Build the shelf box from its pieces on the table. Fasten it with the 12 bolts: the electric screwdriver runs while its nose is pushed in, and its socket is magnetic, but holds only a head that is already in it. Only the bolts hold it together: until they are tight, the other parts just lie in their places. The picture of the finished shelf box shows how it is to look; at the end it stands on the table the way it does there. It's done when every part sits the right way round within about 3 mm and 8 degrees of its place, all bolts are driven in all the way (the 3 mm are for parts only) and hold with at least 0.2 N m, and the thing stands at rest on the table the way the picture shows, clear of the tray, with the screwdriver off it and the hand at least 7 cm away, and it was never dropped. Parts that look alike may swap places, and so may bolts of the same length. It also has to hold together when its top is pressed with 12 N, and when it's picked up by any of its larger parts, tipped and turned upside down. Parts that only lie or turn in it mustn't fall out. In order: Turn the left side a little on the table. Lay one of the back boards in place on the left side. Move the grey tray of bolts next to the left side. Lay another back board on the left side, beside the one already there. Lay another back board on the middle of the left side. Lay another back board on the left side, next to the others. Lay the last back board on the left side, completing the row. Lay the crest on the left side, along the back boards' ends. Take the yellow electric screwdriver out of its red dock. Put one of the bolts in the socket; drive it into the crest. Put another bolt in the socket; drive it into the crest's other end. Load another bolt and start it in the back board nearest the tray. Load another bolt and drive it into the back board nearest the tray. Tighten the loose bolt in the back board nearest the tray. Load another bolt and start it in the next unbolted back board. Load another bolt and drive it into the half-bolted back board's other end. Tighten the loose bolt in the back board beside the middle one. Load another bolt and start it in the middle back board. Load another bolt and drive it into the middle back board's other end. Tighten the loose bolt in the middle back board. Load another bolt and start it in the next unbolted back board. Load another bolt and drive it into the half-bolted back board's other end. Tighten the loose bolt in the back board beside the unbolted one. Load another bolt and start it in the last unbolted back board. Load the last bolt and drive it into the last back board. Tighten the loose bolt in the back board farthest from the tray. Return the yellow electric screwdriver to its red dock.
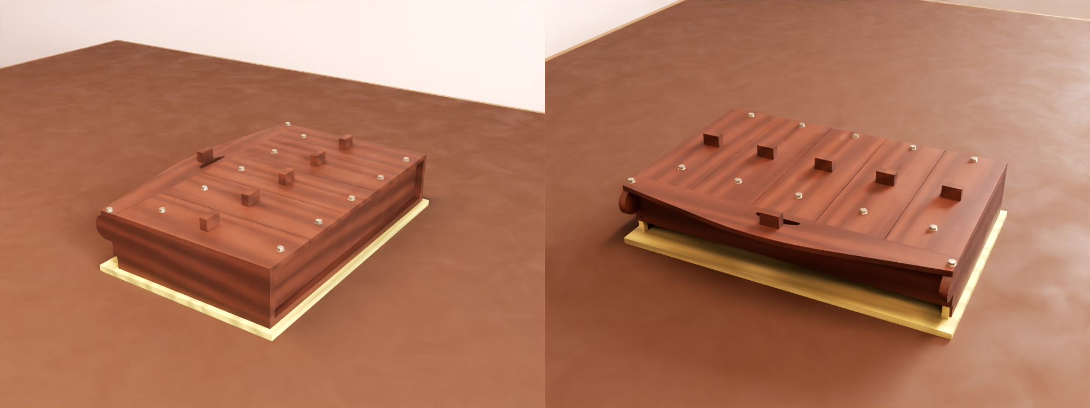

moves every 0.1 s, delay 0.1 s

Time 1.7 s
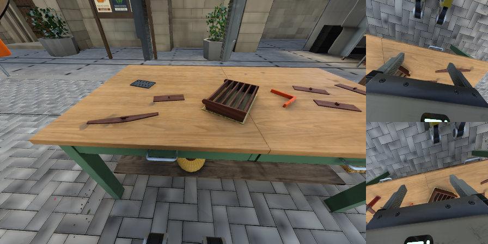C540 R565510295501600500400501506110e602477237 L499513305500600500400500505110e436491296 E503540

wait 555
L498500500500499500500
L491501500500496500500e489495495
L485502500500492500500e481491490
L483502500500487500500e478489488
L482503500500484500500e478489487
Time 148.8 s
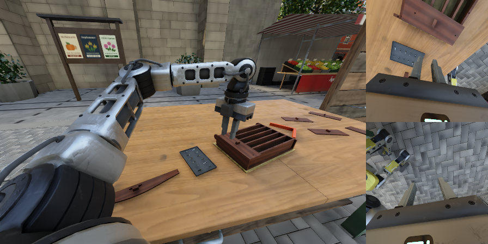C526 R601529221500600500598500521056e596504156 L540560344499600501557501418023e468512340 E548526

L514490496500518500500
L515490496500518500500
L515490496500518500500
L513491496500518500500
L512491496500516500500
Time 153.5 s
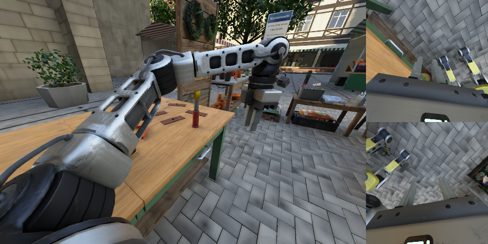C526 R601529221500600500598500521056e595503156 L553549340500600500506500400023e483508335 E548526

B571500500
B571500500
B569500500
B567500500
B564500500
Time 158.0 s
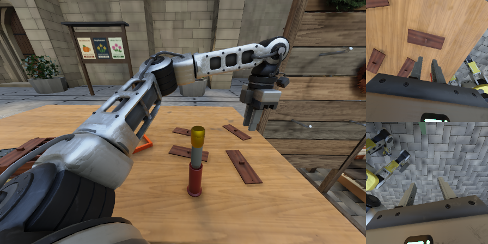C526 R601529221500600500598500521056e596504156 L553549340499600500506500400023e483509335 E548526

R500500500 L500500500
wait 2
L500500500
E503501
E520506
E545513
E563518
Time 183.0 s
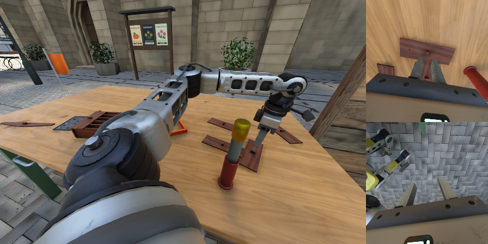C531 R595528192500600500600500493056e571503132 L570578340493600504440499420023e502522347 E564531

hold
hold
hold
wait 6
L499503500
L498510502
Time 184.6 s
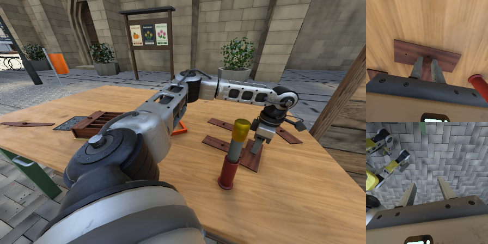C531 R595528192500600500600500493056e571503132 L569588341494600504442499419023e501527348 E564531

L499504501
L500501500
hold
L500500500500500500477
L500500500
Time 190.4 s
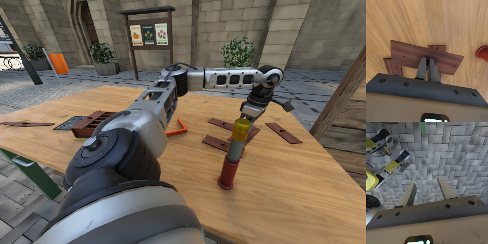C531 R595527192500600500600500493056e571503132 L560572352496600502425499433007e492522351 E564531

L471477535499517498500
L471482535499516498500
L474490531499513499500
L482501522499509500500
L491506512500505500500
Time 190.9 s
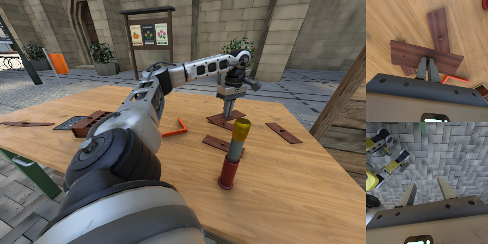C531 R595527192500600500600500493056e572503132 L545563370500600499410500457007e478523352 E564531

L497505505
hold
hold
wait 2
R500500501 L498500500 B500500506
R502500506500498500500 L491500503500499500500 B499500518
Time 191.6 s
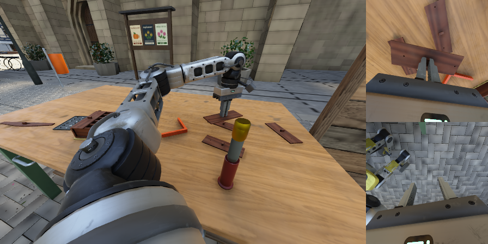C531 R595527192500600500600500493056e571503132 L544565372500600500409500459007e476524353 E564531

R504500515500496500500 L480500507500496500500 B498500535
R504500522500495500500 L471500510500494499500 B498500549
R504500524500494500500 L467500510500494499500 B497500560
R504500521500494500500 L471499508499495500500 B497500566
R503500515500496500500 L479499506500496501500 B497500568
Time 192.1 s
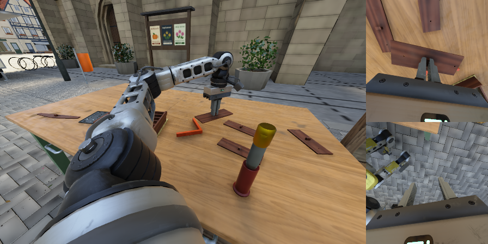C531 R597527200500600500600500500056e574499138 L532565375500600500412500453007e466527352 E564531

R502500508 L489500503500498501500 B497500565
R500500500 L498500500 B497500558
R499500493501501500500 L509499497500502500500 B498499547
R498500485500503500500 L520500494500504500500 B499499532
R497500479500506500500 L529500491500505500500 B499500516
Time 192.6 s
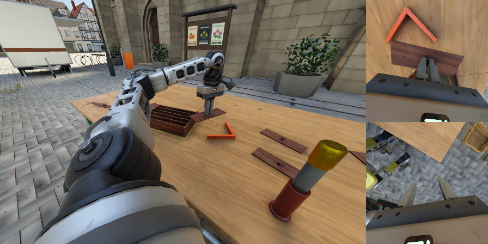C531 R598527203500600500600500503056e576498140 L528564376500600499413500450007e463528352 E564531

R495500478500506500500 L531500491500506500500 B502501509
R496500485500504500500 L521500494501504500500e517491500 B508500518
R501501500500500500500 L501501500500500500500 B515500535
R504500515500496500500e503491510 L480500507500496500500 B520501551
R505499522499494500500 L470500510500494500500 B524502561
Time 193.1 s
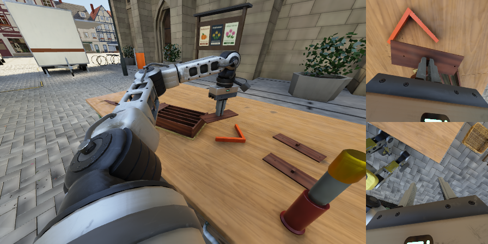C531 R596527196500600500600500496056e573501135 L538564374500600500410500456007e471524353 E564531

R504500520499495500500 L472500508500495500500 B527502567
R503501514500496500500 L481500504500496500500 B527501567
B525501562
R499500497501501500500 L502500499500501500500 B521501552
R498500490501503500500 L514500497500503500500 B515501538
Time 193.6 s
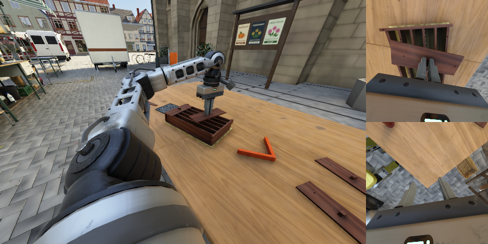C531 R598527204500600499600500504056e576498141 L527564377500600500414500449007e462528352 E564531

R496500482500505500500 L525500493500505501500 B508500521
R494500476500506499500 L532499490500506500500
R494500476500506500500 L532499489500506500500
R495500483500505500500 L524499492500505500500
R498500492 L513500497
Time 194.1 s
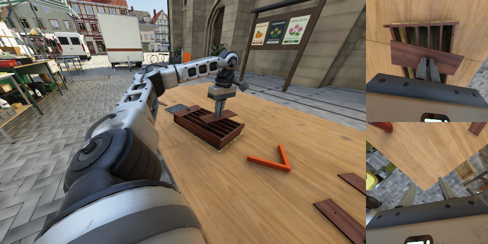C531 R596528195500600500600500495056e573502134 L540564373499600500410499457007e473524353 E564531

R499500497 L504500499
L501500500
hold
R500500499 L501500499
hold
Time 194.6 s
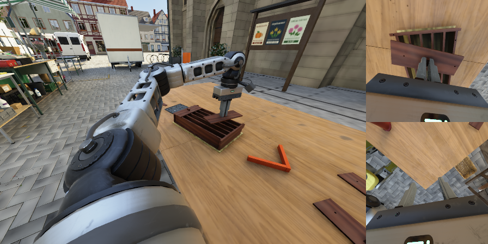C531 R595527193500600500600500493056e572503132 L543565372500600499409500459007e476524352 E564531

hold
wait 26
L498497502
L495491505500498500500
L488487512500496500500
L478489521500494500500
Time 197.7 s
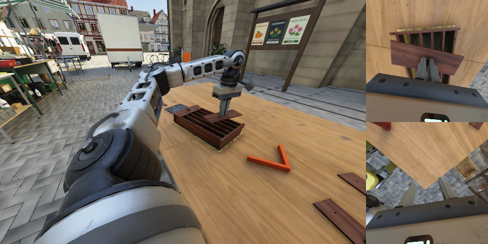C531 R595527192500600500600500493056e572503132 L543563373500600499409500458007e475523352 E564531

L470493529500493500500
L467498533500492500500
L466502533500491500500
L465506532501491500500
L466510530501491500500
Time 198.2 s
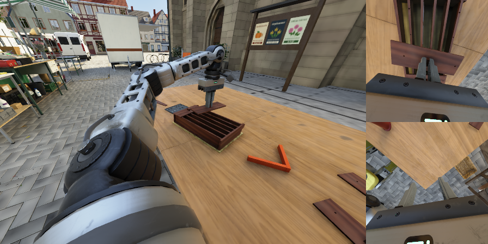C531 R595527192500600500600500493056e572503132 L527560388500600499416500446007e468525352 E564531

L470515528500492501500
L476518524500493501500
L485516515501495500500
L492512508
L498506503
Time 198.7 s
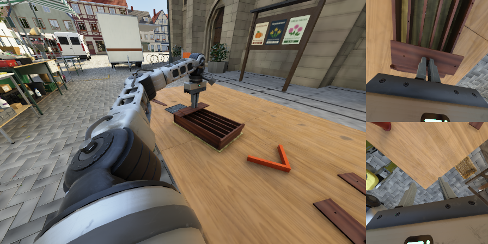C531 R595527192500600500600500493056e572503132 L513568401500600499424500435007e463529352 E564531

hold
hold
hold
L500500500
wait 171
L501500499
L506502495
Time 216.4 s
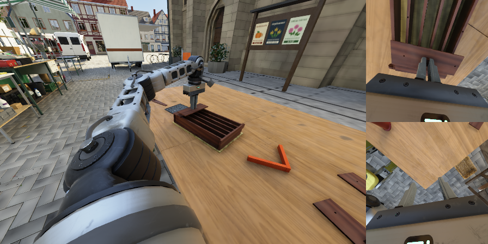C531 R595527192500600500600500493056e572503132 L512569402500600500424500435007e462529352 E564531

L511505491500499500500
L511509492
L507512494
L503511497
L501507499
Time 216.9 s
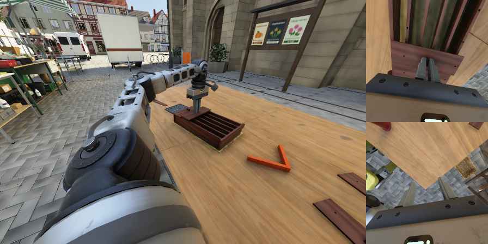C531 R595527192500600500600500493056e572503132 L517573398500600500425500434007e463530352 E564531

L500504500
L499502501
L498501502
hold
L499501501
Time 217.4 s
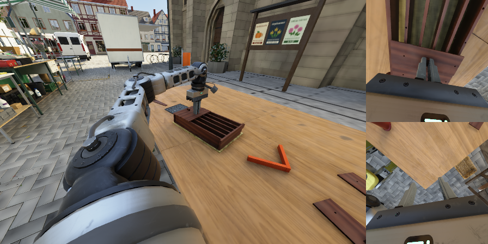C531 R595527192500600500600500493056e572503132 L516575399500600500425500434007e462530352 E564531

L500502500
hold
hold
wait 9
L500500500500500500514
L500500500500500500512
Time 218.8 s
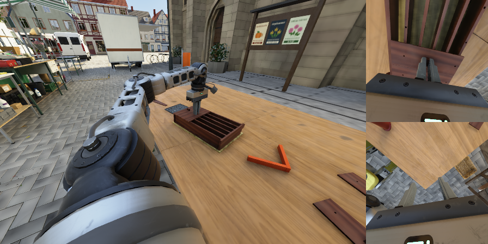C531 R595527192500600500600500493056e572503132 L516576399500600500425500434007e462531352 E564531

hold
hold
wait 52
E499500
E484502
E455506
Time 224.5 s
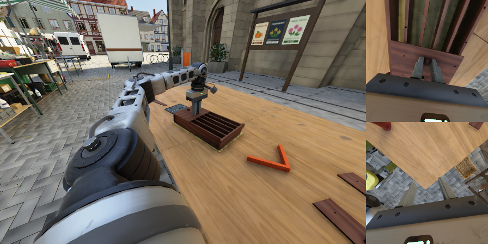C531 R595527193500600500600500494056e572503132 L516576399500600500425500434019e462531352 E564531

E422512
E398515
E393516
E408513
E440509
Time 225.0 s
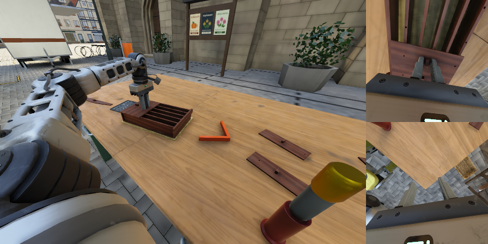C535 R601526238500600500593500537056e606502174 L441574390500600500461500408019e412529325 E538535

hold
hold
hold
hold
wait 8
L500496500
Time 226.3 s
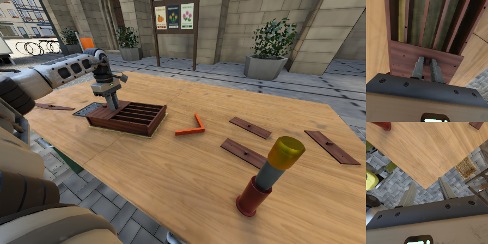C536 R598526254500600500586500551056e613501191 L417574380500600500475500403019e398529311 E530536

L501486500
L509479497500498500500
L522477491500495500500e502491501
L534480486500493500500
L543485483500491500500
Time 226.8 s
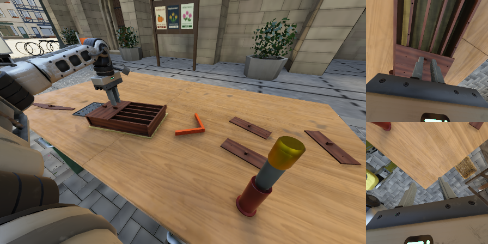C536 R598525254500600500586500551056e613501191 L423565377500600500480500402019e399526311 E530536

L547491481499490500500
L547495480499490500500
L547497480500490499500
L547497481500489499500
L548498481499489500504
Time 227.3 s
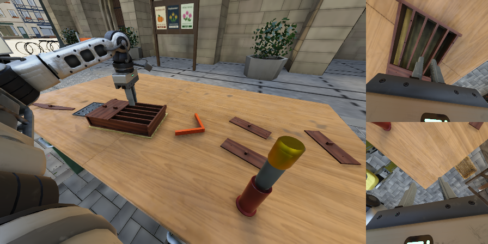C536 R598525254500600500586500551056e613501191 L448561367500600500498500400019e402524313 E530536

L547499482499490500500e517489511
L545500482500490499500
L545500482500490499500
L546502481500490500500
L547503481500489500500
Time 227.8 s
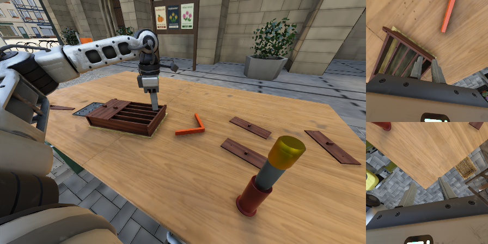C536 R598525254500600500586500551056e613501191 L473560357500600500518500402023e411519320 E530536

L546503481500489499500
L545502481500490499500
L545503481500490500500e532489510
L546503481500490500500
L546504483500490500500
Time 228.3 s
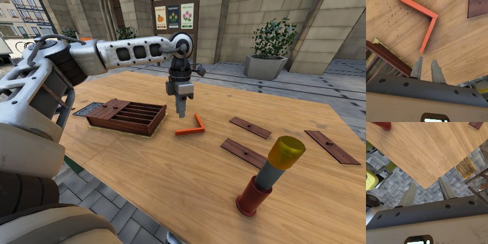C536 R598525254500600500586500551056e613501191 L498562346499600500537501407023e428515326 E530536

L545506483499490499500
L545507483500490499500
L546508482500490500500
L547508482500490500500
L546508482500489499500e543497497
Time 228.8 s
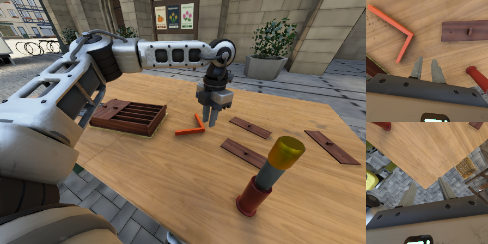C536 R598525254500600500586500551056e613501191 L523566336499600500554501416023e450513330 E530536

L545509481500490499500
L545512481500490500500
L544516482500490500500
L540518484501491499500
L532518488501494499500
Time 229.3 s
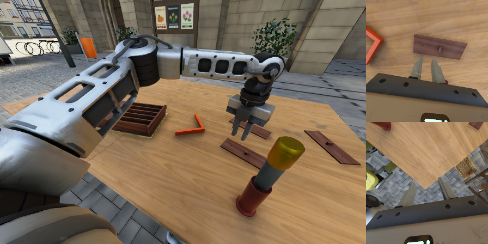C536 R598526254500600500586500551056e613501191 L548573326499600500569500428023e474514326 E530536

L520517493500497500500
L510512497
L503506499
hold
L500500500
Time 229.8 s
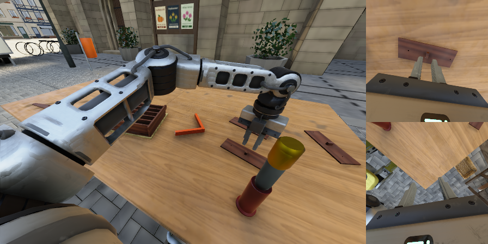C536 R598526254500600500586500551056e613501191 L556579323499600500572501431023e484518323 E530536

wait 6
L500503500
L501510500500499500500
L501515500
L501516501
L500515501
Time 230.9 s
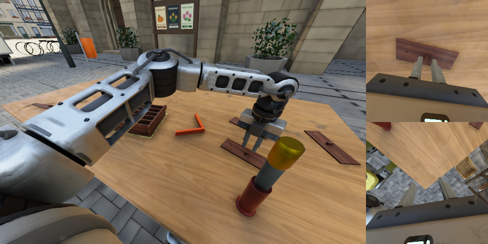C536 R598526254500600500586500551056e613501191 L556583323499600500573501431023e485520323 E530536

L500513500
L500509499
hold
L500501500
L500500500500500500477
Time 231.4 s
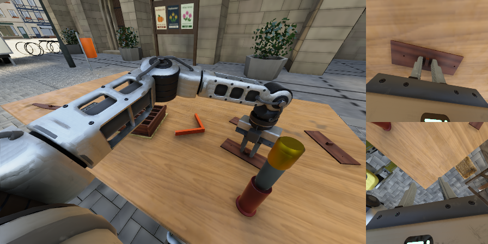C536 R598526254500600500586500551056e613501191 L556588323499600500573501431023e485523324 E530536

hold
L500500500
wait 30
L500499500
L499492500
L497482501
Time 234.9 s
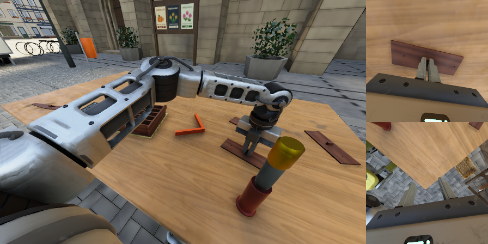C536 R598526254500600500586500551056e613501191 L556588323499600500573501431007e485523324 E530536

L485475506500503500500
L472474513500507500500
L463476518500509500500
L459481519500510500500
L456484518500511500500e457490508
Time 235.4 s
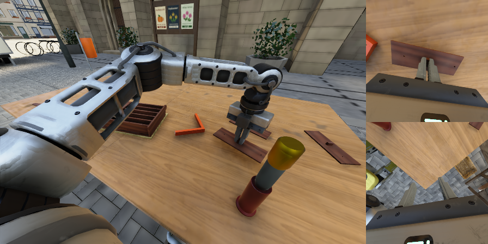C536 R598526254500600500586500551056e613501191 L545577328500600500567501425007e474516327 E530536

L455486518500511500500
L454488517499511501500
L454489517499511501500
L454488518500511501500
L453488519500511500500
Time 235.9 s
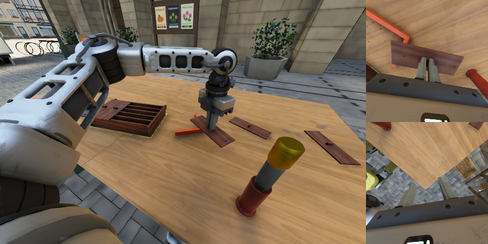C536 R598526254500600500586500551056e613501191 L521569338500600500550500413007e449514330 E530536

L453490519500511500500
L453493519500511501500
L452494519500511501500e463503490
L452494519500511501500
L452495519500511500500
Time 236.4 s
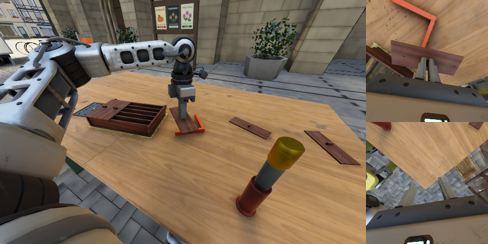C536 R598526254500600500586500551056e613502191 L495564349500600500530500405007e427516326 E530536

L453495519500511500500
L453495520500511501500
L453495520500511501500
L452496520500511500500
L451497520500511500500
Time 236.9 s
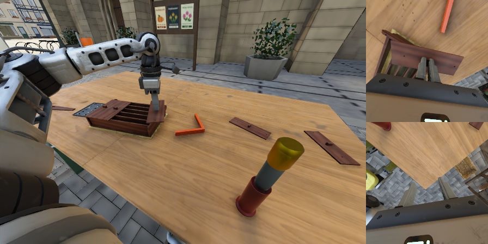C536 R598526254500600500586500551056e613502191 L469562359500600500510500400007e411521320 E530536

L452498520501511501500
L453499520500511501500
L453501521500511500500
L452503521500511500500
L454506519501510501500
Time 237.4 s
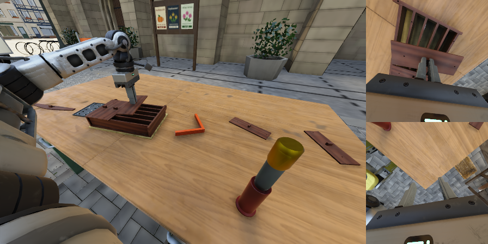C536 R598526254500600500586500551056e613502191 L443561370500600499489499401007e402525314 E530536

L459510517501509501500
L470513513500506501500e497500497
L482514508500503500500
L492509504
hold
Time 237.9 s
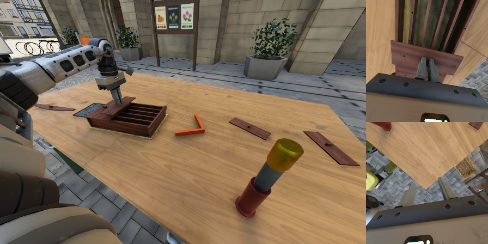C536 R598527254500600500586500551056e613502191 L424567378500600500476500403007e400527312 E530536

L500500500
hold
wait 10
L501500500
L507501498
L514503496500501500500
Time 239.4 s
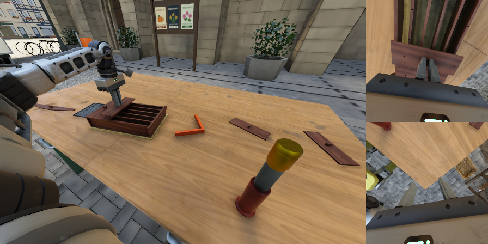C536 R598527254500600500586500551056e613502191 L424568379500600500476500403007e400527312 E530536

L518504495
L519505495
L514508496
L508511497
L503510499
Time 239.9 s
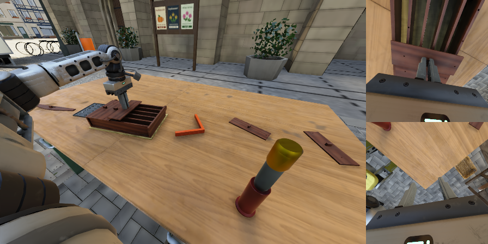C536 R598527254500600500586500551056e613502191 L432571376500600500475500403007e400527313 E530536

L501507500
L499504500
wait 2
L499500500
L499501500
L499502500
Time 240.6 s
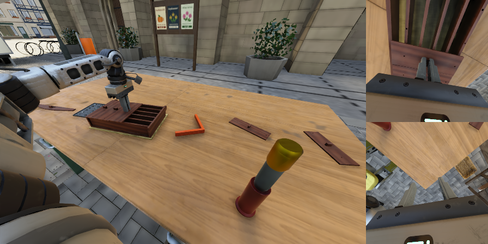C536 R598527254500600500586500551056e613502191 L432574376500600500475500403007e400528312 E530536

hold
L500501500
hold
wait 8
L500501500500500500515
L500501500500500500512
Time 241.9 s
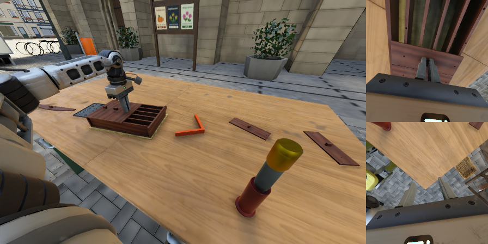C536 R598527254500600500586500551056e613502191 L432575376500600500475500403007e400528312 E530536

hold
hold
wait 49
L500497500
L501488500
L507479500
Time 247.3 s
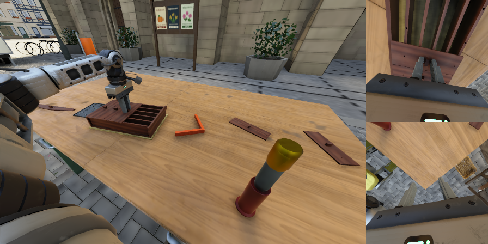C536 R598527254500600500586500551056e613502191 L432574376500600500475500403019e400528312 E530536

L523476499501496498500
L538479498502493497500
L547484497503491496500
L551488497504490495500
L553493497503490495500e516491511
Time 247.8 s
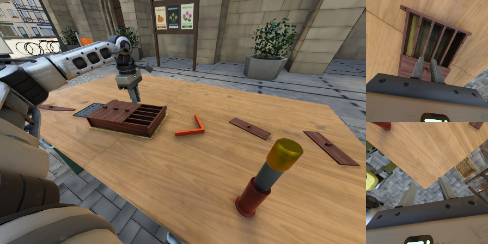C536 R598527254500600500586500551056e613502191 L449563375504600504486505401019e404525316 E530536

L553496497503490495504
L552497497503490495500
L551498496503490494500
L552499496503490494500
L551501496502490494500e524494511
